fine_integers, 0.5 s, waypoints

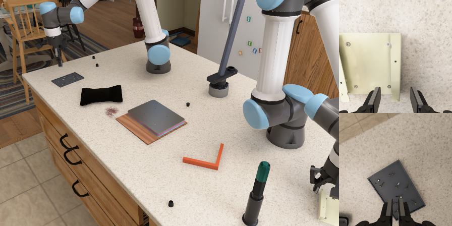R 557 -629 113, 0 0 -100, -42 -91 0, 8. L 258 675 51, -13 -6 -99, 41 -91 0, 46. Camera 1036 817 761, -54 -62 -57, -76 65 1
55699,-62875,11329,-30650,6775,33,806,25781,67540,5116,30323,6543,-2113,4551

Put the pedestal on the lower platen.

55680,-62918,11298,-30739,6649,73,904,25852,67584,2925,30329,6548,-2074,4063
